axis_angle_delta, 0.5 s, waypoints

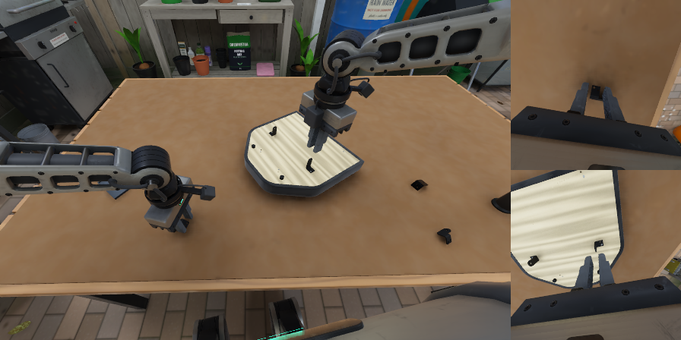R 447 -233 145, 0 1 -100, -93 -35 0, 12. L 367 117 19, 0 0 -100, -91 42 0, 27. Base. Head -11 50. Camera 115 -15 485, 63 -13 -77, -19 -98 0

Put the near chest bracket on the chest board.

right position: 0.0 0.0 0.9; rotation: 0.26 0.96 -0.10 0.2
left position: 0.0 0.0 -0.3; rotation: -0.48 -0.86 -0.17 0.1
base: 0.0 0.0 0.0
head: -0.2 -0.1
